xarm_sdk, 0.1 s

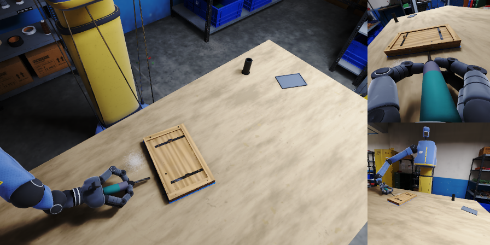R 689 -280 46, 17 90 -40, 94 -27 -21, 17, tips 0 -20 157, 15 20 159, -15 19 158. Base. Camera 1115 -348 954, -47 37 -80, 61 79 1
arm.set_servo_cartesian([689.3, -280.2, 45.6, -152.3, -63.2, 49.2])
arm.set_gripper_position(92)
arm.move_thumb(0.0, -19.6, 156.7)
arm.move_index(15.2, 19.5, 159.0)
arm.move_middle(-15.2, 19.4, 158.2)
base.move(0.0, 0.0, 0.0)

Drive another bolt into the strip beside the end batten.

arm.set_servo_cartesian([689.3, -280.9, 46.9, -152.6, -62.8, 49.4])
arm.set_gripper_position(9)
arm.move_thumb(0.0, -7.4, 149.6)
arm.move_index(15.2, 8.9, 154.6)
arm.move_middle(-15.2, 7.5, 151.7)
